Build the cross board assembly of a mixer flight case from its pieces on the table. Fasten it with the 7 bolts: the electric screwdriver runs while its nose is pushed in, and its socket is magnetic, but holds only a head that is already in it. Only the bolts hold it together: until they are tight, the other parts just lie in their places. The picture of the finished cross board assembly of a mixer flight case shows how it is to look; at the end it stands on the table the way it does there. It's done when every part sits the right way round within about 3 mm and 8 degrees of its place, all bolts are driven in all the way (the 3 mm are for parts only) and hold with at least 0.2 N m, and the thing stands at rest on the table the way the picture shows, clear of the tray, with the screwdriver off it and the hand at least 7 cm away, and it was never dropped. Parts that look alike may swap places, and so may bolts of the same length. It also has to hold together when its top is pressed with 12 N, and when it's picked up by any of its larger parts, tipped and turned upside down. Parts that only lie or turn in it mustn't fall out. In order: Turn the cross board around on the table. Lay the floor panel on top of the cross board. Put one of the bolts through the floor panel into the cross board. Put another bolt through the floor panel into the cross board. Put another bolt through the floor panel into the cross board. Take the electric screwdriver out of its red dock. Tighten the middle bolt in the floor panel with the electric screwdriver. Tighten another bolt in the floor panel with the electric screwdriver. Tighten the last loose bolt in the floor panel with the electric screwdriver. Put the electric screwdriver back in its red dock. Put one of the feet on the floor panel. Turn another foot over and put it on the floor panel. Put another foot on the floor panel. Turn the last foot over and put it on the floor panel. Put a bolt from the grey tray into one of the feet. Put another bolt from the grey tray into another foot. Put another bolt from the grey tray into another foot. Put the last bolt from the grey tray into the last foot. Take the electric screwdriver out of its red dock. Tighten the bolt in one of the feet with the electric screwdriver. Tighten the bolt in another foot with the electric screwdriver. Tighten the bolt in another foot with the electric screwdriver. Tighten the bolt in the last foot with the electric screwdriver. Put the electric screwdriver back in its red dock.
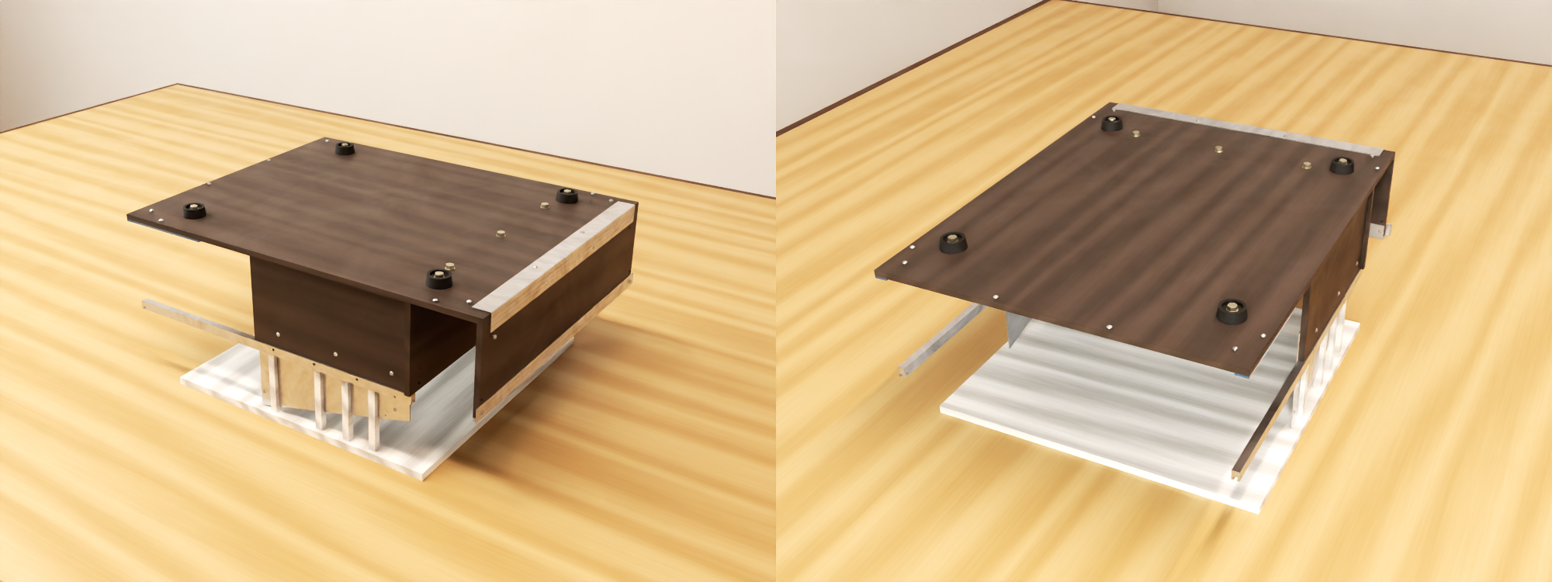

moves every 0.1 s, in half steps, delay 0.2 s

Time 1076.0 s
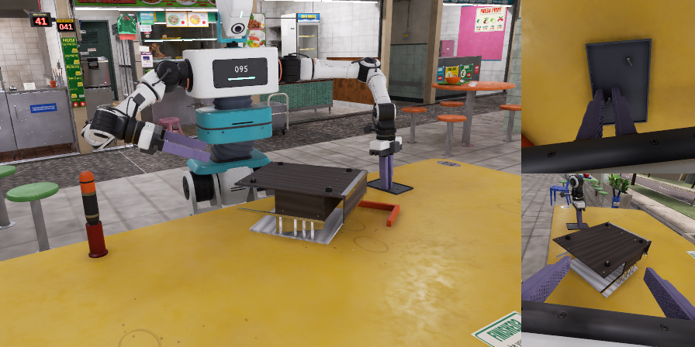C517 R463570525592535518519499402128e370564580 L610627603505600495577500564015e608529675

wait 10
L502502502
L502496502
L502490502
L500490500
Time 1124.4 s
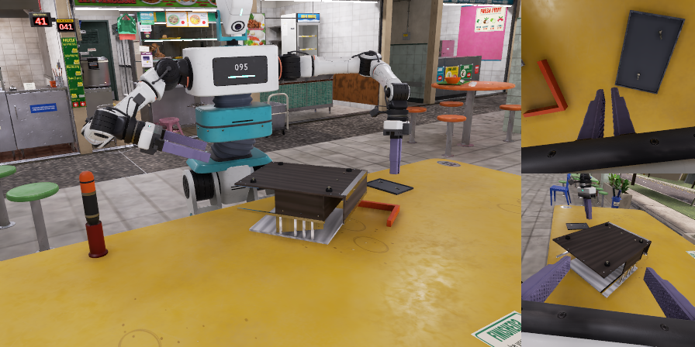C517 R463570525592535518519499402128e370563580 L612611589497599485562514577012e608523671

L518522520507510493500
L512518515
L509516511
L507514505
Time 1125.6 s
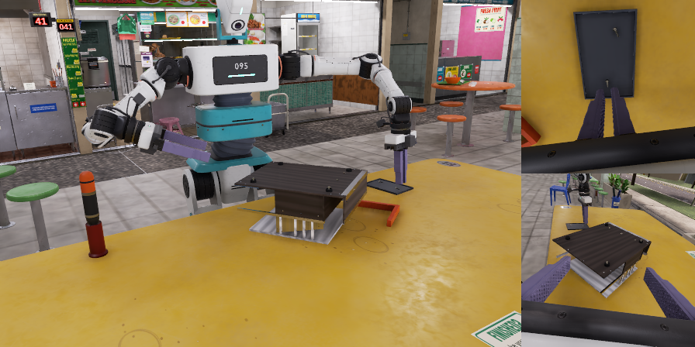C517 R463570525592535518519499402128e371563580 L620621597505600494575500566012e608525669

Re500504498
Le500496498
Re500506498
Le500494496
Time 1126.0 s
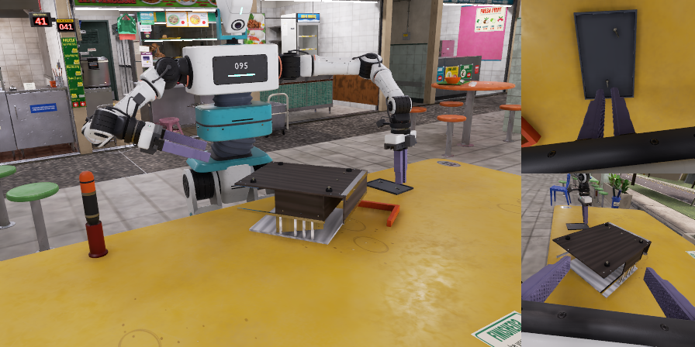C517 R463570525592535518519499402128e371563580 L620621597505600494575500566012e608525669

Re500506498
Le500494496
Re500508496
Le500492496
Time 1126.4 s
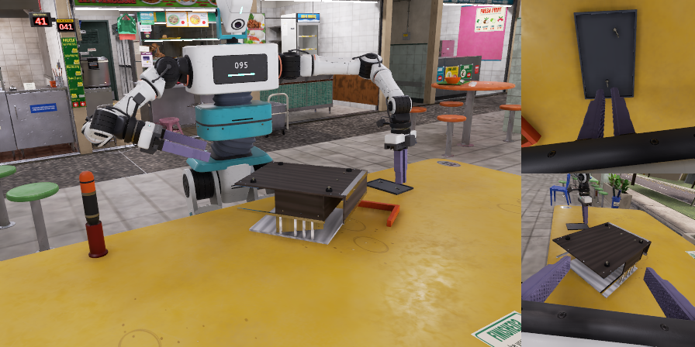C517 R463570525592535518519499402128e371563580 L620621597505600494575500566012e608526669

Re500508498
Le500492496
Re500506496
Le500492496
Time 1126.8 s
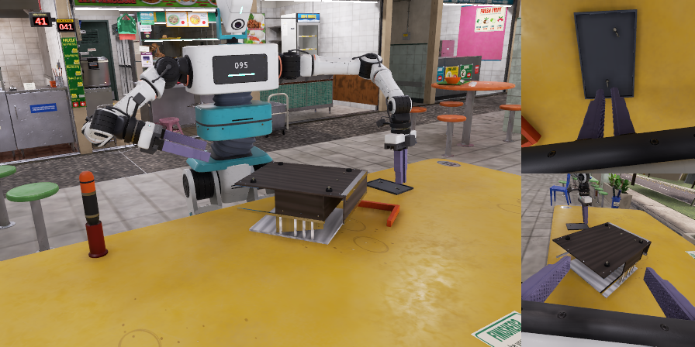C517 R463570525592535518519500402128e371563580 L620621597505600495575500566012e608526669

Re500508498
Le500492496
Re500508496
Le500492496
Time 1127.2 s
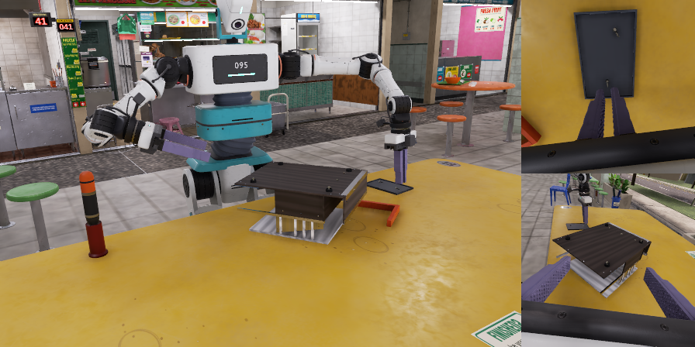C517 R463570525592535518519499402128e371563580 L620621597505600494575500566012e608526669

Re500508498
Le500492496
Re500508496
Le500492496
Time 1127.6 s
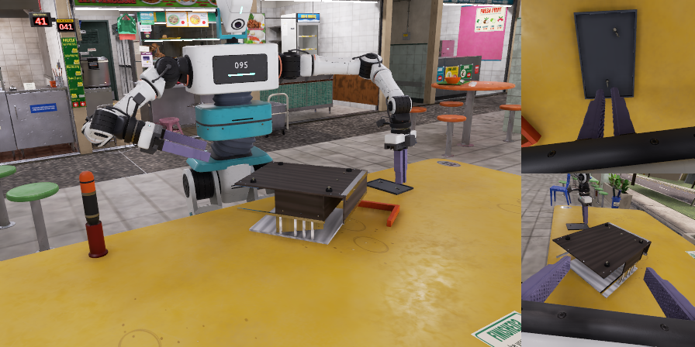C517 R463570525592535518519499402128e371563580 L620621597505600494575500566012e608525669

hold
hold
hold
hold
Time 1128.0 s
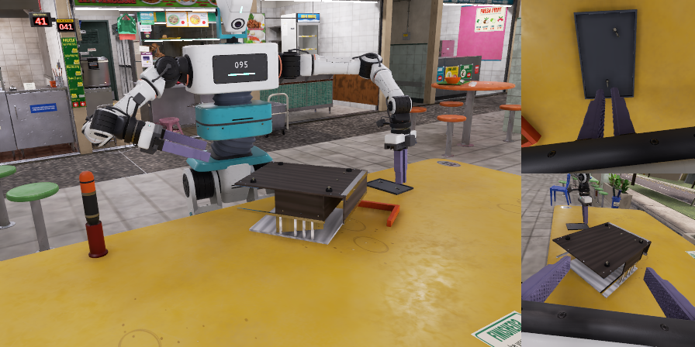C517 R463569525592535518519499402128e371562581 L620621597505600494575500566012e608524669

hold
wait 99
L498502502
L491506509500494500500
L484510518500490500500
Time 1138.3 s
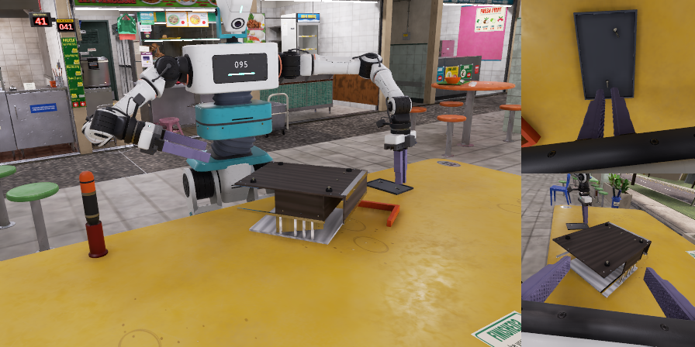C517 R463570525592535518519499402128e371562581 L620621597505600495575500566012e608525669

L482514520500488500500
L484516516500490500500
L489516509
L495516505
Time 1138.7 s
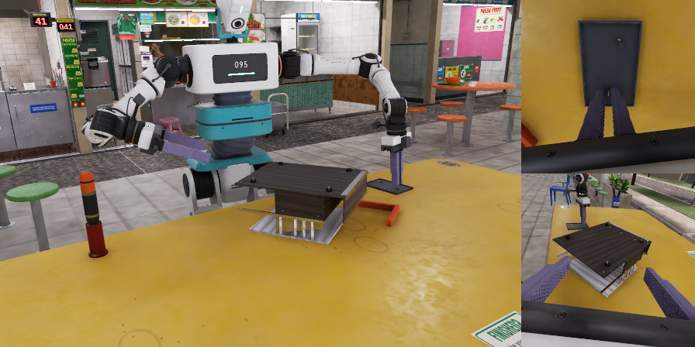C517 R463570525592535518519499402128e371562581 L617623600505600495571500571012e608525671

L496512502
L498508502
L500506500
hold
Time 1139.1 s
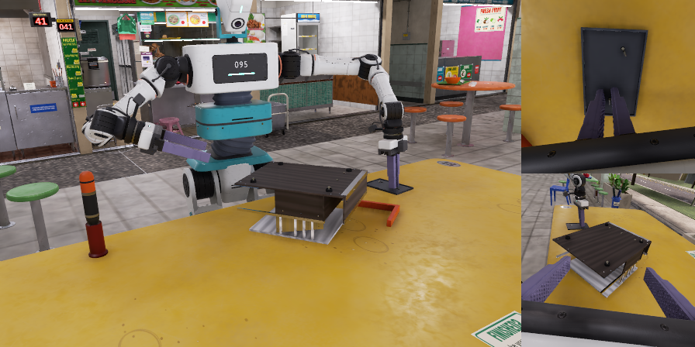C517 R463570525592535518519500402128e371562581 L615626602505600495569500572012e608526672

L500502500
L500502500500500500488
hold
hold
hold
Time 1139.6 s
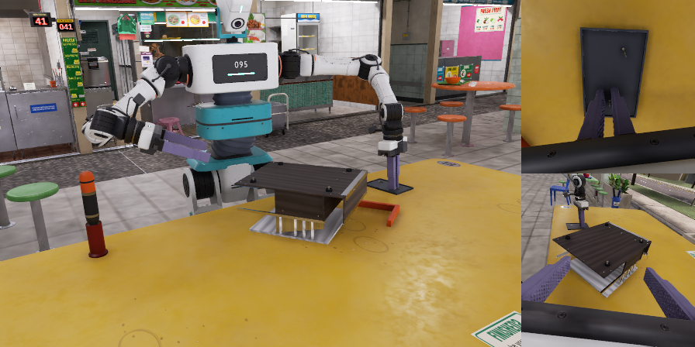C517 R463570525592535518519499402128e371562581 L615627602505600495569500572012e608526672

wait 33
R500498500
Re499514494 L500500500e501514506
Re499522490 Le501524512
Re497524490 Le501526512
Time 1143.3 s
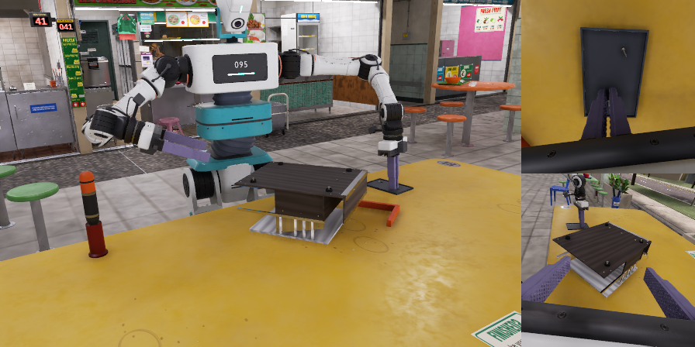C517 R463570525592535518519500402128e371562581 L615627602505600495569500572006e608526672

R500498500 L502502500e501522508
R500502500
Le500512502
hold
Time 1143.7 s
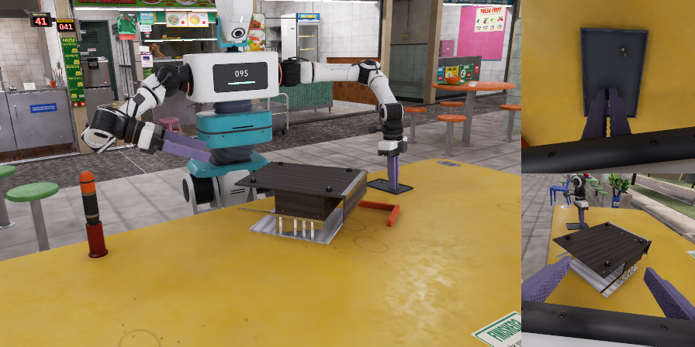C517 R463570525592535518519500402128e370567579 L615627602505600495569500572006e608531674

hold
hold
hold
hold
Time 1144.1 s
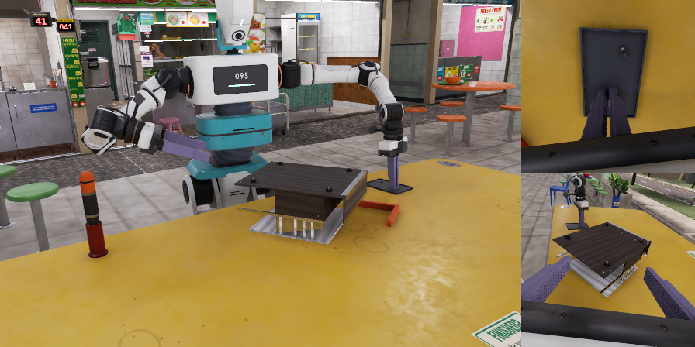C517 R463570525592535518519499402128e370568579 L615627602505600495569500572006e608533675

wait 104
L500490500
L498476498
L487460493500498502500
L475452491498496504500
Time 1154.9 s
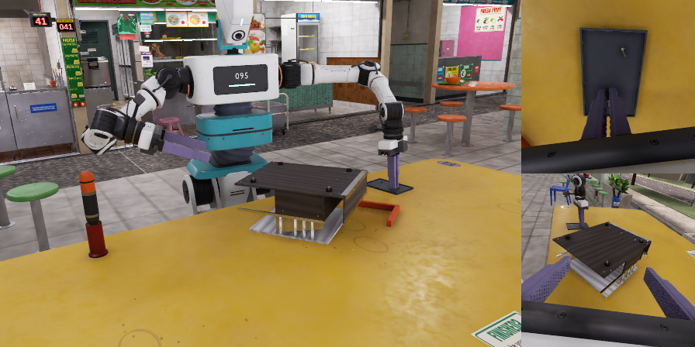C517 R463570525592535518519500402128e370568579 L616626602505600495569500572006e608532675

L469454490495490511500
L462458486492480519500
L445450478489472527500
L426438474488468534500
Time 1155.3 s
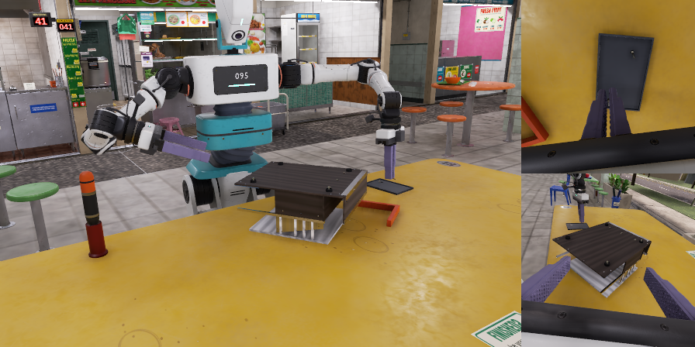C517 R463570525592535518519499402128e370568579 L610616600500600493564506576006e608531677

L420430471488464538500
L418428467489464542500
L415430466493466543500
L411432466495466543500e498490504
